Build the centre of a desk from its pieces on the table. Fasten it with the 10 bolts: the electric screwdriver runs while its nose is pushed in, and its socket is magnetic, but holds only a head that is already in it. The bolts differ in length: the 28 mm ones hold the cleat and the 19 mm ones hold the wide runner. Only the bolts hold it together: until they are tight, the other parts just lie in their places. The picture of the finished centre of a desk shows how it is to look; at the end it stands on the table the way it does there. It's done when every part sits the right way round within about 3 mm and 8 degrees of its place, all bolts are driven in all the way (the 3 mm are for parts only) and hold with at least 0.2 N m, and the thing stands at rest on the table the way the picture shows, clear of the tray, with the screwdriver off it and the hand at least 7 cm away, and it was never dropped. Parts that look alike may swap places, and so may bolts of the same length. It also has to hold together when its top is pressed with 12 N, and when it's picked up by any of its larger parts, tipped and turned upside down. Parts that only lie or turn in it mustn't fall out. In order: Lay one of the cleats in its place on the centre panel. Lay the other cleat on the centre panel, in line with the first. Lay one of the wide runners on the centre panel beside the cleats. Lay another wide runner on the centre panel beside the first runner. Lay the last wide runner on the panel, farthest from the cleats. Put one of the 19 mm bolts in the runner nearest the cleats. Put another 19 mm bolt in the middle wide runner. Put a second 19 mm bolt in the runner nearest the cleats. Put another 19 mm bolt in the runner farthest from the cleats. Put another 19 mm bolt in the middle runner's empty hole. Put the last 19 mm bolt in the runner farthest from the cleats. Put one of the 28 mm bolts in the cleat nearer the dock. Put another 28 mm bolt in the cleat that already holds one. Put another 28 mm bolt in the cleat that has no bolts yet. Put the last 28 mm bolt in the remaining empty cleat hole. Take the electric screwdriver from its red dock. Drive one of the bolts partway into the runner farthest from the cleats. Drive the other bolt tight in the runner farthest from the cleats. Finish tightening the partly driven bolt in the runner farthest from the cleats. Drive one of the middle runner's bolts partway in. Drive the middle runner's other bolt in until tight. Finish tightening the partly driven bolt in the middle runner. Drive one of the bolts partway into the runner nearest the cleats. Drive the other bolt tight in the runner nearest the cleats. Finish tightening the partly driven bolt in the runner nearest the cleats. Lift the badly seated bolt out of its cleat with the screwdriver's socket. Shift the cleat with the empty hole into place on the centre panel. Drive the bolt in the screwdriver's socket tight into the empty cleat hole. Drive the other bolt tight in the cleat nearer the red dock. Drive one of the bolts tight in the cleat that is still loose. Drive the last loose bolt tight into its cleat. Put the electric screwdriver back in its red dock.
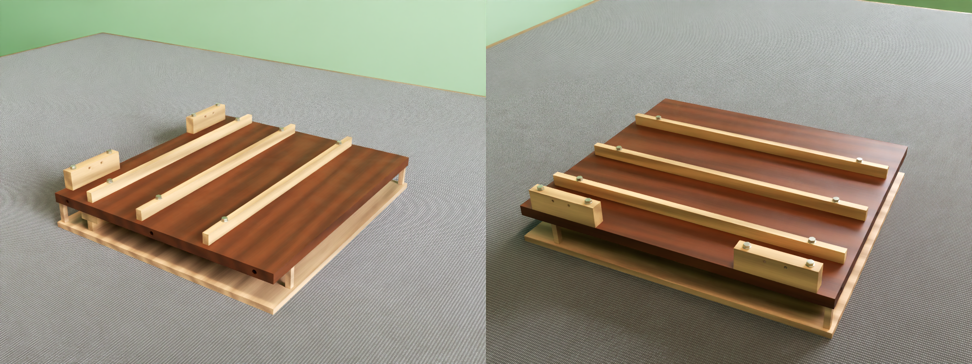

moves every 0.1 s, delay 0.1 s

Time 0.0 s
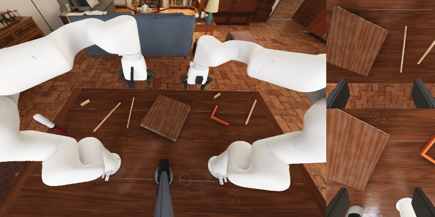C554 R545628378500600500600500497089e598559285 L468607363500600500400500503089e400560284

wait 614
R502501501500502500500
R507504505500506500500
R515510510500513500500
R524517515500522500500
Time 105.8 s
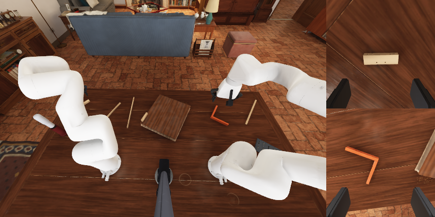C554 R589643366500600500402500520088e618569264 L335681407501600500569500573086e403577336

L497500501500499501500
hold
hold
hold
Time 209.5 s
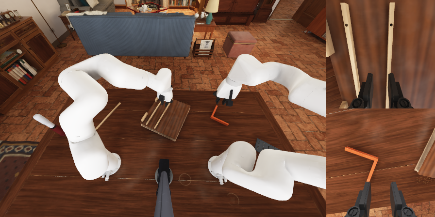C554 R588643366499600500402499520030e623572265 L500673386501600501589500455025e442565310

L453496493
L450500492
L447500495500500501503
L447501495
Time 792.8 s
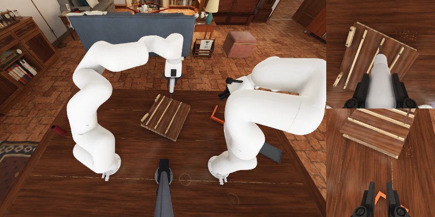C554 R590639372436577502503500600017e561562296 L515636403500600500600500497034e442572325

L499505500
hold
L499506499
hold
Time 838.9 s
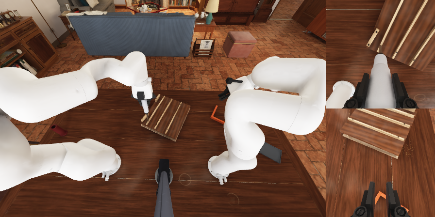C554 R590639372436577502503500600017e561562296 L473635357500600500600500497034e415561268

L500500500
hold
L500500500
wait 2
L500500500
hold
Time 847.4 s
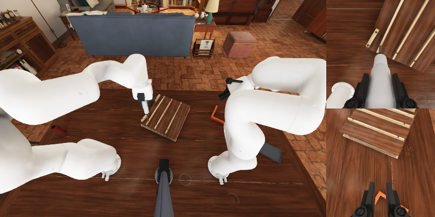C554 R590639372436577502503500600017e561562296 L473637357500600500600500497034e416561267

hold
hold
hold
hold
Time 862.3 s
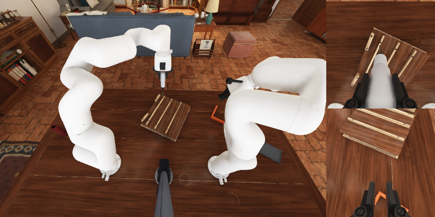C554 R590639372436577502503500600017e561562296 L499630409500600500600500497034e435569324

L500505502
L500504502
L500504501
L500505501
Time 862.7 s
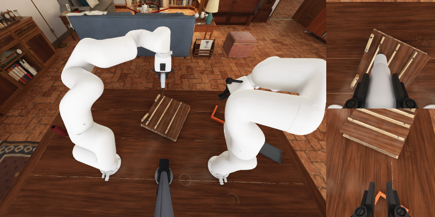C554 R590639372436577502503500600017e561562296 L499632410500600500600500497034e435569325

L500504502
L500503502
hold
hold
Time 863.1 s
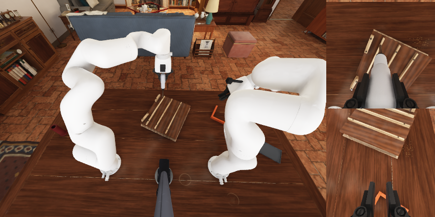C554 R590639372436577502503500600017e561562296 L499634411500600500600500497034e435570325

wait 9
L500500500
hold
L500500500
L500500500
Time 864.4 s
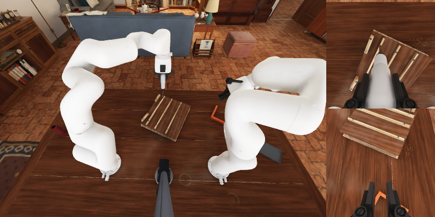C554 R590639372436577502503500600017e561562296 L499635411500600500600500497034e435570325

hold
L500500500
L500500500
hold
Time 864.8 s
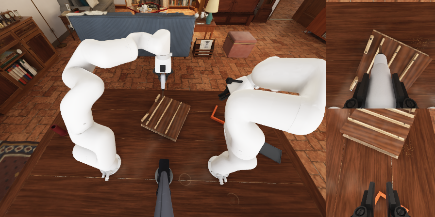C554 R590639372436577502503500600017e561562296 L499635411500600500600500497034e435570325

L500500500
L500500500
hold
L500500500
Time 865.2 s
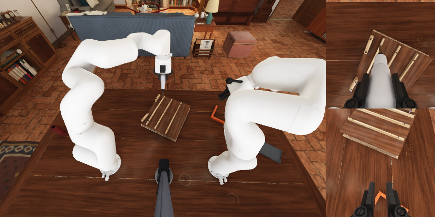C554 R590639372436577502503500600017e561562296 L499635411500600500600500497034e435570325

hold
L500500500
hold
L500500500
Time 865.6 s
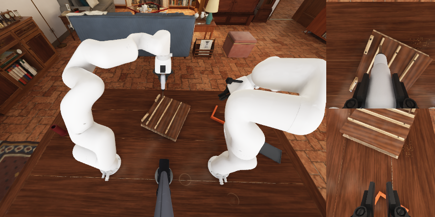C554 R590639372436577502503500600017e561562296 L499636411500600500600500497034e435570325

hold
hold
hold
hold
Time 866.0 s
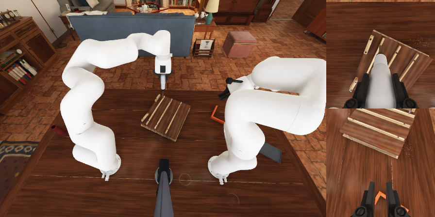C554 R590639372436577502503500600017e561562296 L499636411500600500600500497034e435570325

hold
Le504499496
hold
hold
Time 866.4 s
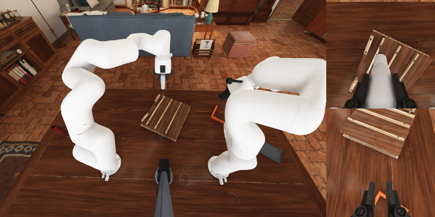C554 R590639372436577502503500600017e561562296 L499636411500600500600500497034e436570325

L500500499
L500500498
hold
hold
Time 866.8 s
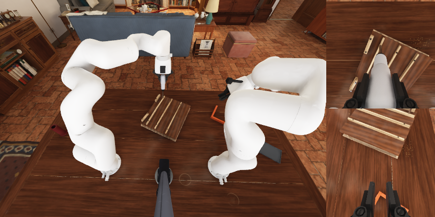C554 R590639372436577502503500600017e561562296 L499636410500600500600500497034e436569324

hold
hold
hold
L500500500
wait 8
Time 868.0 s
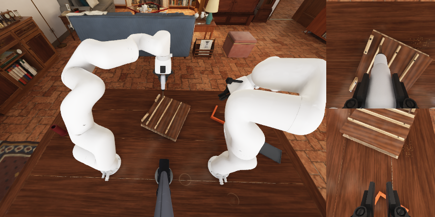C554 R590639372436577502503500600017e561562296 L499636410500600500600500497034e436569324

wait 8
L500501500
L500502500
L500504499
hold
L499504499
hold
L499505500
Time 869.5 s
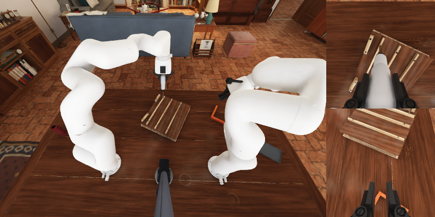C554 R590639372436577502503500600017e561562296 L499636410500600500600500497034e436569324

hold
hold
L499505499
hold
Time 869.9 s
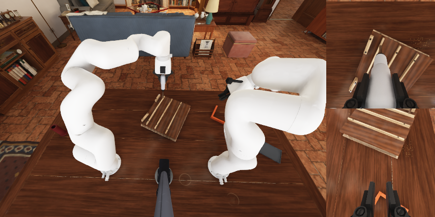C554 R590639372436577502503500600017e561562296 L499637410500600500600500497034e436569324

hold
hold
L500505499
L500506499
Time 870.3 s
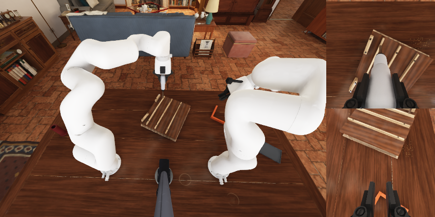C554 R590639372436577502503500600017e561562296 L499637410500600500600500497034e436569324

hold
hold
hold
L499505499
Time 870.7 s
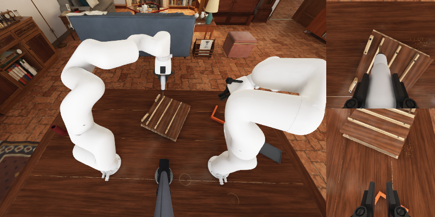C554 R590639372436577502503500600017e561562296 L499637410500600500600500497034e436569324

hold
hold
hold
hold
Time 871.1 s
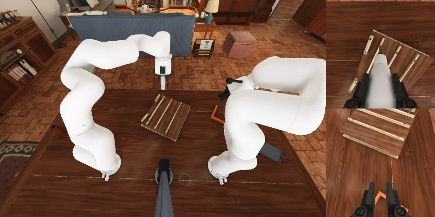C554 R590639372436577502503500600017e561562296 L499637410500600501600500497034e436569324

hold
hold
hold
L499505499
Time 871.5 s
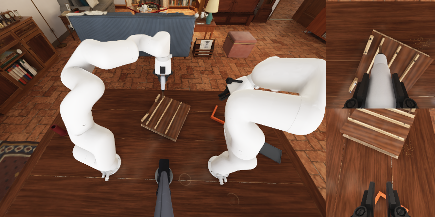C554 R590639372436577502503500600017e561562296 L499637410500600501600500497034e436569324

hold
L499506499
hold
hold
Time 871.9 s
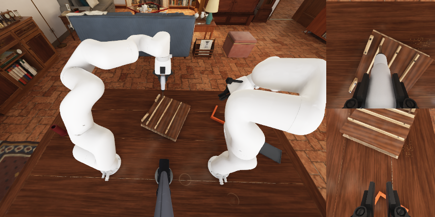C554 R590639372436577502503500600017e561562296 L499637410501600501600500497034e436569324

hold
hold
hold
hold
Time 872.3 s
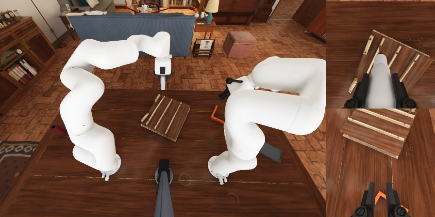C554 R590639372436577502503500600017e561562296 L499637410501600501600499497034e436569324

hold
hold
hold
L500505499
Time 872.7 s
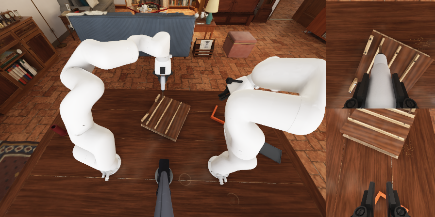C554 R590639372436577502503500600017e561562296 L499637410501600501600499497034e436569324

hold
hold
L499506499
hold
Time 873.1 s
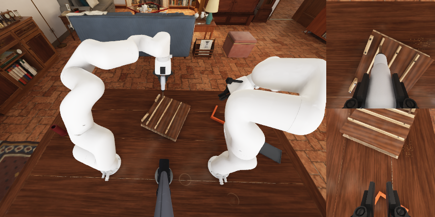C554 R590639372436577502503500600017e561562296 L499637410500600501600500497034e436569324

hold
hold
hold
hold
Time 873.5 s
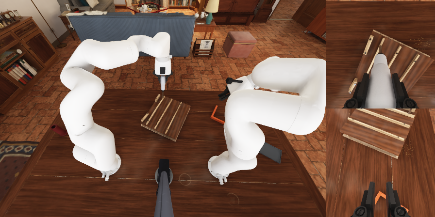C554 R590639372436577502503500600017e561562296 L499638410500600501600500497034e436569324

hold
hold
hold
hold
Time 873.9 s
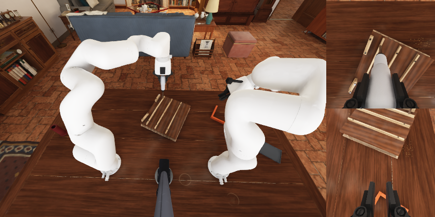C554 R590639372436577502503500600017e561562296 L499638410501600501600500497034e436569324

hold
L500505500
hold
L499506499
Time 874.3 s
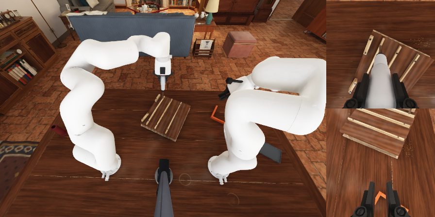C554 R590639372436577502503500600017e561562296 L499638410500600501600500497034e436569324

L499505499
hold
hold
hold
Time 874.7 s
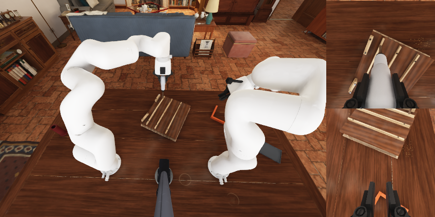C554 R590639372436577502503500600017e561562296 L499638410500600500600500497034e436569324

L499505499
hold
L500505499
hold
